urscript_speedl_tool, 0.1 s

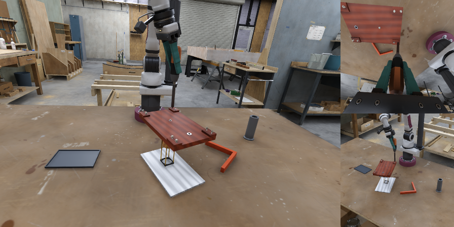R 24 89 611, 31 93 18, -49 -1 87, 29. Camera 407, 3 38 92, 100 -7 0

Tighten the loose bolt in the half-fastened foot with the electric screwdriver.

speedl(in_tool([0.000, 0.000, 0.000, 0.00, 0.00, 0.00]), a=5)
rq_move(254)
